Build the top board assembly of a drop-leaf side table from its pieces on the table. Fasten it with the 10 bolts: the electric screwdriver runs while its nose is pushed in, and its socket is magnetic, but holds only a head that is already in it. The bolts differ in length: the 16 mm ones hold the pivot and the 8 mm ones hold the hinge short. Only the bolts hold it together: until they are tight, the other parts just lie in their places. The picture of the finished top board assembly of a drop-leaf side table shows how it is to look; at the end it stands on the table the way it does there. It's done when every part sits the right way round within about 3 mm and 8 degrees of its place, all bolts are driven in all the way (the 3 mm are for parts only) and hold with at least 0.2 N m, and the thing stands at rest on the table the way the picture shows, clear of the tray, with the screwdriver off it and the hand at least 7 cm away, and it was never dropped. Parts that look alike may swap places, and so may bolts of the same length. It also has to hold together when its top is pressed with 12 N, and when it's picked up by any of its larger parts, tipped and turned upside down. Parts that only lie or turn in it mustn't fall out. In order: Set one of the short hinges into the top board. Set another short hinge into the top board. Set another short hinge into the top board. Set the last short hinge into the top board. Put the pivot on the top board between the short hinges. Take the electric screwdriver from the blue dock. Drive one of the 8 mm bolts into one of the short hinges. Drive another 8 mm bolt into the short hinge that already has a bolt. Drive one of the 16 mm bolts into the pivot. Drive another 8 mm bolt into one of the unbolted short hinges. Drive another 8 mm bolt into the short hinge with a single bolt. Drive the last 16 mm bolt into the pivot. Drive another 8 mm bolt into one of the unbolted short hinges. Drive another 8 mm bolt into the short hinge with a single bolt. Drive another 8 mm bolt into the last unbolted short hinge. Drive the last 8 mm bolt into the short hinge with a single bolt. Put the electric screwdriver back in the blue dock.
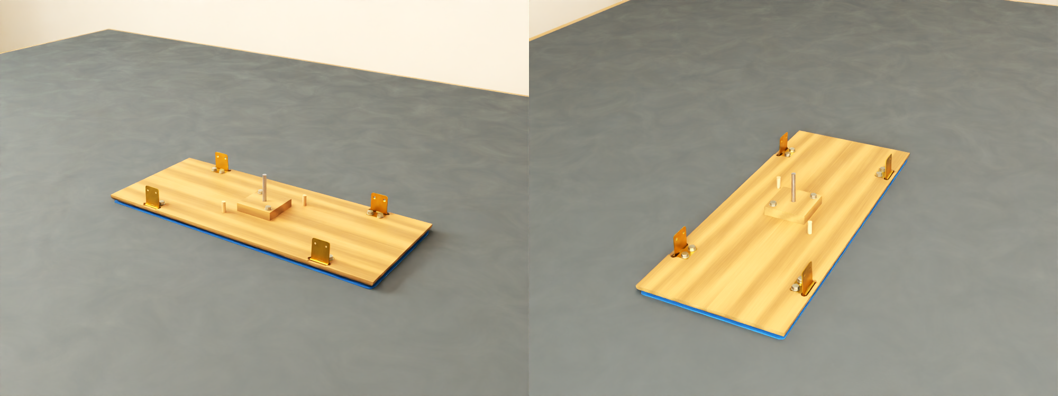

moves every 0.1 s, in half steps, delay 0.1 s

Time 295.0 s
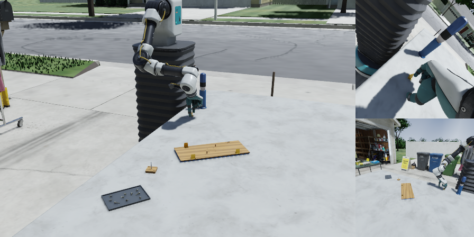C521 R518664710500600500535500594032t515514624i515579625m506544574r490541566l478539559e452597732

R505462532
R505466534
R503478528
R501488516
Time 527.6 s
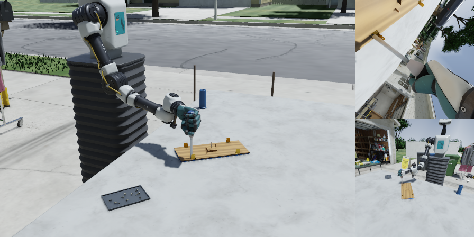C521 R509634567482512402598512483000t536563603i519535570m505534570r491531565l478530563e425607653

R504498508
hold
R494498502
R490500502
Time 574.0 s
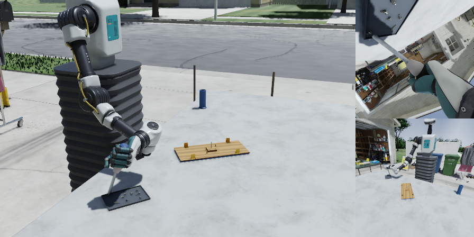C521 R439632504412482457534539414000t536563603i520535570m505534570r491531565l478530563e415607592

R533508483521478517500
R533508483521478517500
R533512483521478517500
R535512483521476517500
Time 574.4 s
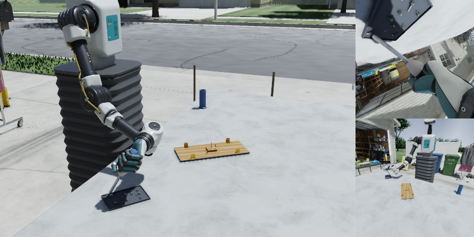C521 R446634499423478441540556427000t536563603i520535570m505534570r491531565l478530563e417606591

R534516487521476517500
R534516489521478517500
R532516491521478517500
R532516493521478517500
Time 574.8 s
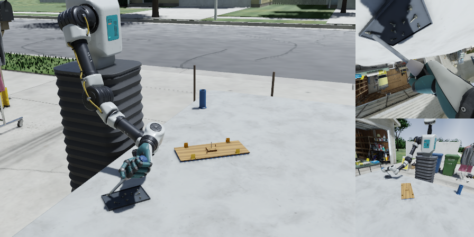C521 R454639496436479426542571444000t536563603i520536570m505534570r491531565l478530563e419605591

R532520497523478519500
R532522499523478519500
R532524499521478517500
R532524501521478517500l501509482
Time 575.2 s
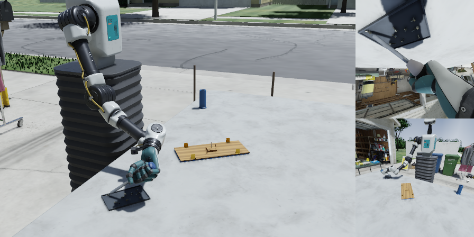C521 R462644495452483414539584462000t536563603i520536570m505534570r491531565l478530563e421605591

R530524505521478517500
R528526507523476517500
R526526509523478517500
R524524509521480517500
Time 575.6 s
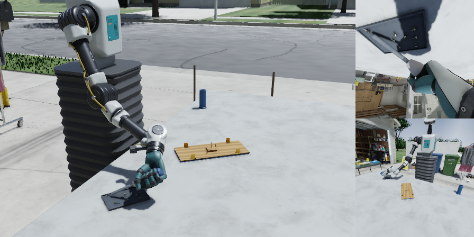C521 R469651495468492405532593482000t536563603i520536570m505534570r491531565l479530563e423604592

R518518511517484515500
R512510508512488508500l500509483
R506502506506494504500
hold
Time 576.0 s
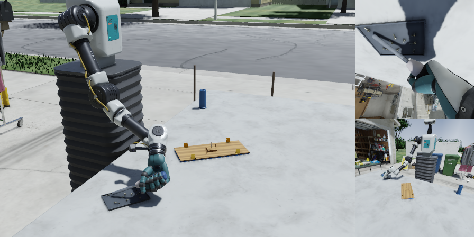C521 R472655496477498403525596492000t536563603i520536570m505534570r491531565l479530563e425604592

R500496502502500500500
hold
hold
hold
Ri501510486l499509483
hold
hold
hold
hold
hold
hold
hold
Rl500509483
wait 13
Ri500510485
hold
hold
Ri501510485
hold
hold
Rr499513490
hold
hold
hold
hold
hold
hold
hold
hold
Rl501509482
hold
hold
hold
hold
R492500492502508502500l500509483
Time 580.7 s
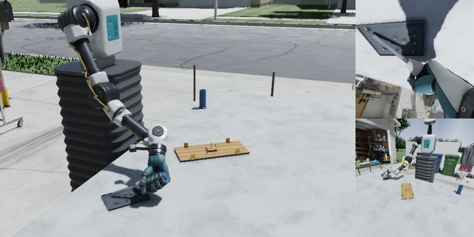C521 R472655496477498403525596492000t536563603i519536570m505534570r491531565l479530563e425604592

R483504481504518504500
R481504483504516502500i502510485
R486506496
R492506504502502500500
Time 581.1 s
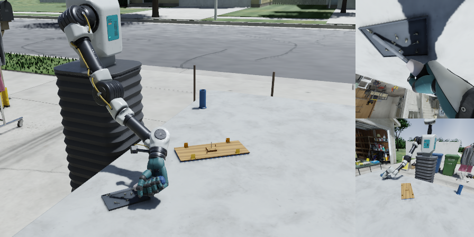C521 R469657493469499405523597492000t536563603i520536570m505534570r491531565l479530563e429600589

R496500506
R496498506i501510485r498512489
R494498506l499509483
R494498508502496498500
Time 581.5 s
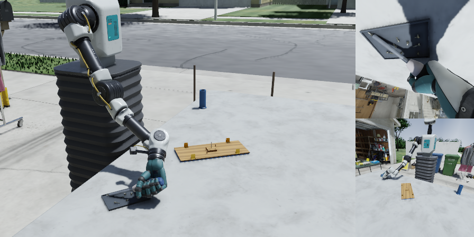C521 R468658494468499405522597492000t536563603i520536570m505534570r491531565l479530563e429600589

R496496514500490498500
R499496524500482498500
R503496534500474498500r498513490
R505496538500470498500i501510485
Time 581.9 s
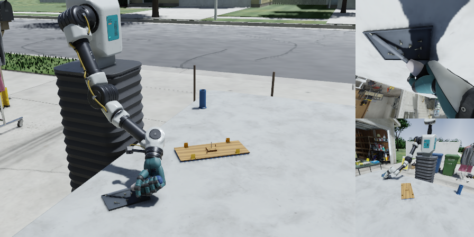C521 R468658498480500402523597495000t536563603i520536570m505534570r491531565l478530563e420606594

R505496538500470498500
R501496534500474498500
R497498528500478498500
R493498516498488498500
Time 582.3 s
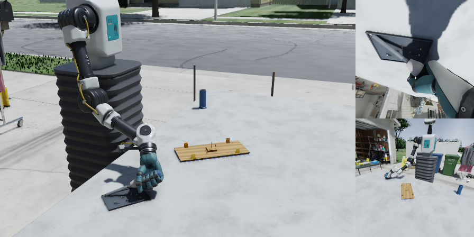C521 R469658504500500400524597500000t536563603i520535570m505534570r491531565l478530563e409611600

R492498506
R494498502500500498500r499513490
R494498500
Rl500509483
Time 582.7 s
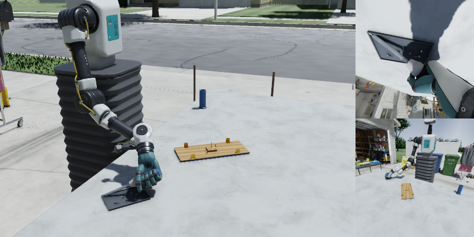C521 R469658505502499400525597500000t536563603i520536570m505534570r491531565l478530563e407612600

R494498500
hold
R498496502
R502494504500500500500
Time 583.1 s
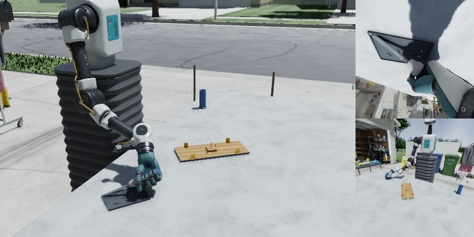C521 R469658504502499400524597500000t536563603i520536570m505534570r491531565l478530563e407612600

R508492504
R514486502m500511491
R518482501
R520482501
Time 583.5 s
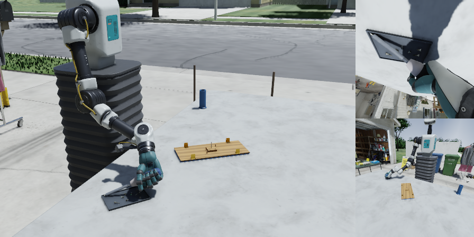C521 R471656505502499400525597500000t536563603i520536570m506534570r491531565l478530563e409611600

R520486503
R514490502
hold
hold
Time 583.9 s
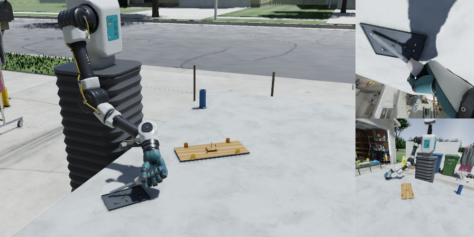C521 R474655505502499400525597500000t536563603i520536570m506534570r491531565l478530563e412611600

hold
Ri500510485l501509482
hold
hold
hold
hold
Rl500509482
hold
hold
Ri501510485
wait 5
Rl499508483
hold
Rm499511491
hold
hold
hold
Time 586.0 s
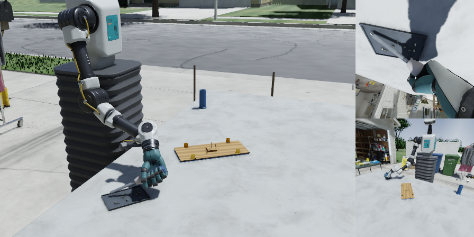C521 R474655505502499400525597499000t536563603i520536570m505534570r491531565l478530563e412611600

hold
Rl500509483
Rr498513489
hold
hold
Ri501510486l501509482
Rr498513490
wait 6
Rl500509483
Rm500511492
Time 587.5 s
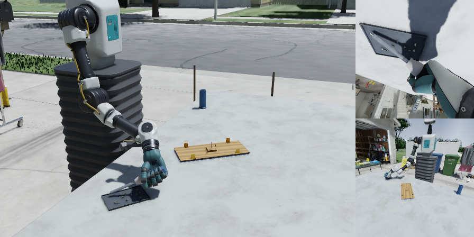C521 R474655505502499400525597499000t536563603i520536570m505534570r491531565l479530563e412611600

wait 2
Rm500511491
hold
Rr499513489
hold
Rl499508483
B499502500
B496509500
B492519500
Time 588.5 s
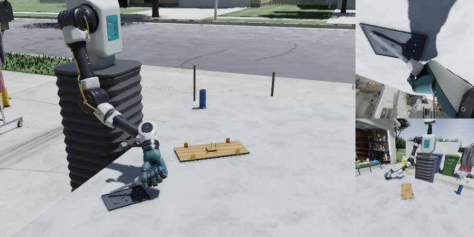C521 R474656505502499400525597500000t536563603i520536570m506534570r491531565l478530563e412611601

Ri502510485 B488529500
Rr498513490 B484537500
B481544500
Ri501510485 B479549501
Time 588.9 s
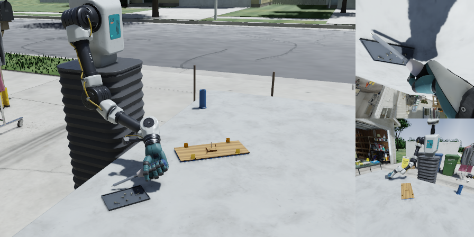C521 R475655523502499400525597499000t536563603i520536570m506534570r491531565l478530563e412611618

Rl500509482 B479550501
B480548500
B482543500
Rm499511491l500509482 B484538500
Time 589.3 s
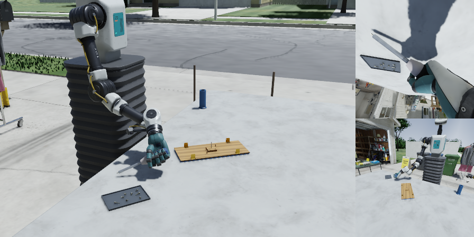C521 R476655545502499400525597499000t536563603i520536570m506534570r491531565l478530563e413611639

B487530500
B491521500
B496510500
hold
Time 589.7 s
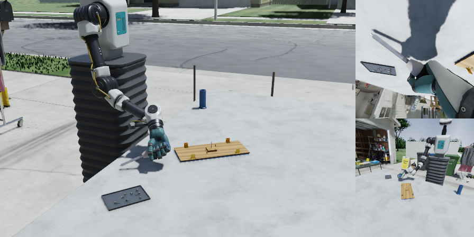C521 R476654555502499400525597499000t536563603i520536570m505534570r491531565l478530563e414611649

hold
hold
hold
Rl501509482
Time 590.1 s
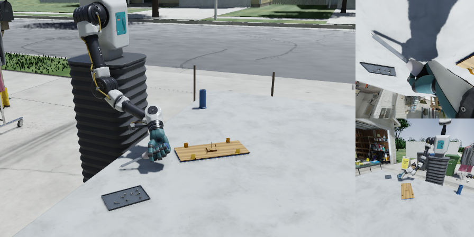C521 R476655554502499400525597500000t536563603i520536570m505534570r491531565l478530563e414611649

Ri500510485
hold
hold
hold
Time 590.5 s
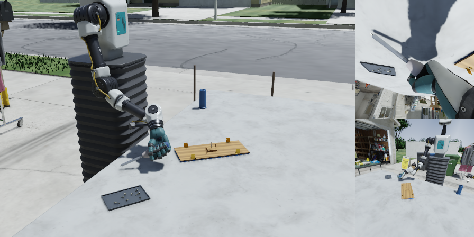C521 R476655554502499400525597500000t536563603i519536570m505534570r491531565l479530563e414611649

Rm500511491
Rl500509482
Ri501510485
Rr499513490
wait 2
R500484502
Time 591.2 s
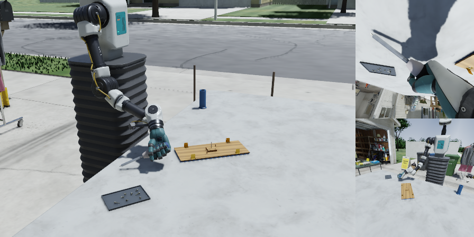C521 R476655554502499400525597500000t536563603i520536570m506534570r491531565l479530563e414611649

R500468502
R506458504500502494500
R516458509501504484500
R525464515501506476500l499508483
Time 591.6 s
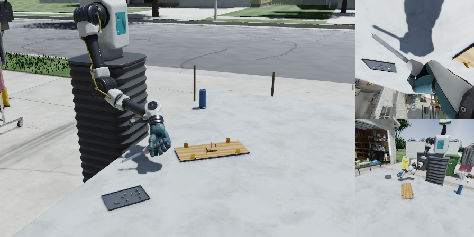C521 R478648555500499400530595499000t536563603i520536570m506534570r491531565l479530563e413611650

R533468517501506470500
R537470517501506466500
R535470517501506464500
R535470517501506464500
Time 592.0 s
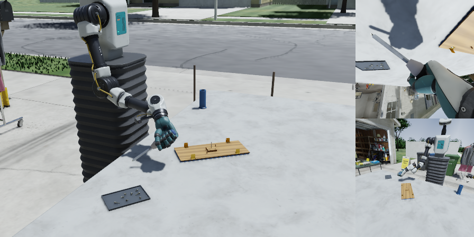C521 R485643558496500400551586498000t536563603i520536570m506534570r491531565l478530563e415611652

R535472517501508464500
R535472515499508464500l500509483
R537472515499506464500
R537472517501506464500
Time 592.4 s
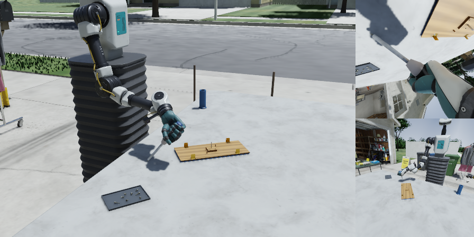C521 R493638561490501401572569494000t536563603i520536570m506534570r491531565l478530563e418611654

R537472517501506464500r498512489
R533472517501506464500
R535472517501506464500
R535472519501508464500
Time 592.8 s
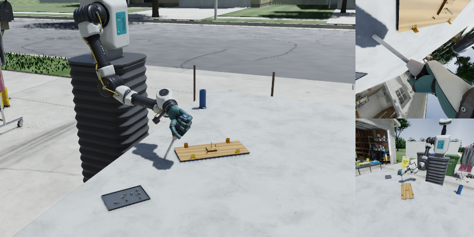C521 R500633564486505401587548490000t536563603i520536570m506534570r491531564l478530563e421610655

R533472519501508464500l500509482
R533472517501506464500r498513490
R533470515499506464500
R529480515499506468500
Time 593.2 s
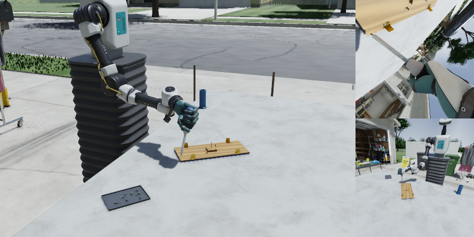C521 R508628567482509402596524485000t536563603i520536570m506534570r491531565l478530563e425609655

R525494515501504474500
R518510511503502484500
R508520506
R502520502500500498500
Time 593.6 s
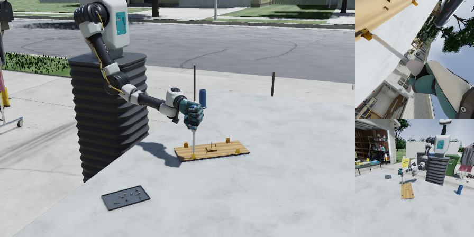C521 R512630569481512402598512483000t536563603i520536570m506534570r491531565l478530563e427608655

hold
Rl501509482
Rm499511491r499513490
hold
Ri502510485
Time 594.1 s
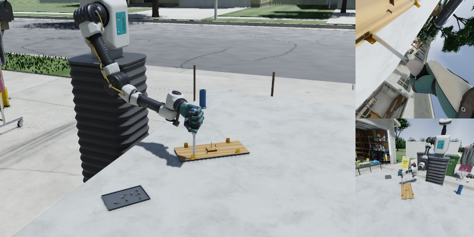C521 R512632569482512402598512483000t536563603i520536570m505534570r491531565l479530563e427608654

hold
hold
Rl500509483
hold
hold
Ri501510485
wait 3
Rm500511491l499508483
R498496502502500498500
R498498500r498513490
R498500498
R500500500i500510485
R500500502l500509483
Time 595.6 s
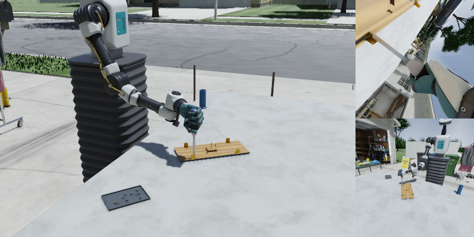C521 R511633568482512402598511483000t536563603i520536570m506534570r491531565l478530563e427607654

hold
hold
R498498502
hold
R498500502
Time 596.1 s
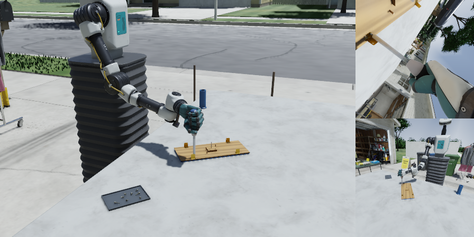C521 R511633568482512402598511483000t536563603i519536570m506534570r491531565l478530563e427607654

R500500504i501510485
R498500508
R498498510
Rl501509483
R500498502
